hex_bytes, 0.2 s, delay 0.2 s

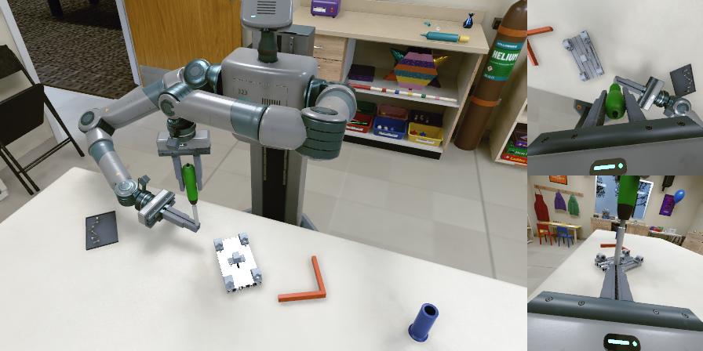R -207 821 768, 89 16 -42, -43 0 -90, 3. L -198 651 765, 0 100 0, -100 0 -9, 36. Base. Camera 889, 0 63 78, 100 -1 0

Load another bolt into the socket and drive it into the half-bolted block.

800805801800800800E50800800800800800800CB0800800800
